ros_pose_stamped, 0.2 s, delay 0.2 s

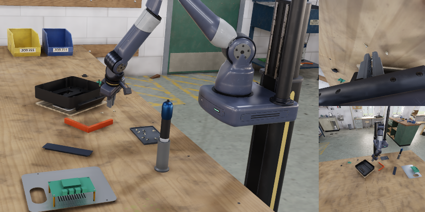R 482 -241 44, -8 -43 -90, 74 58 -34, 6. Base. Camera 1024 1420 664, -39 -86 -33, -92 39 8
pose: {position: {x: 0.4816, y: -0.2406, z: 0.0435}, orientation: {x: 0.406, y: 0.886, z: -0.216, w: 0.056}}
gripper: {position: 0.0061}
base: {forward: 0.0000, left: 0.0000, turn_left: 0.000}

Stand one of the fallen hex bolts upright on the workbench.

pose: {position: {x: 0.4833, y: -0.2413, z: 0.0449}, orientation: {x: 0.613, y: 0.775, z: -0.130, w: 0.082}}
gripper: {position: 0.0037}
base: {forward: 0.0000, left: 0.0001, turn_left: 0.000}
